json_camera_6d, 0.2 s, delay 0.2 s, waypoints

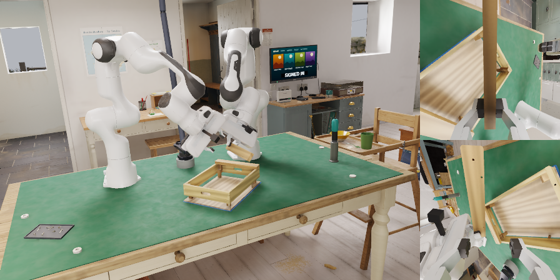R 26 11 1412, 69 56 46, -60 80 -8, 56. L 95 22 1531, -38 87 -30, -79 -48 -38, 13. Camera 650, -6 -96 -27
{"right": {"position": [0.026, 0.011, 1.412], "rotation": [0.406, 0.219, -0.887, -0.601, 0.796, -0.079], "gripper": 0.056}, "left": {"position": [0.095, 0.022, 1.531], "rotation": [0.478, -0.092, -0.874, -0.791, -0.478, -0.382], "gripper": 0.013}}

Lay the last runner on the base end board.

{"right": {"position": [0.026, 0.011, 1.413], "rotation": [0.401, 0.223, -0.889, -0.599, 0.798, -0.070], "gripper": 0.056}, "left": {"position": [0.027, 0.005, 1.509], "rotation": [0.567, -0.036, -0.823, -0.693, -0.561, -0.453], "gripper": 0.000}}
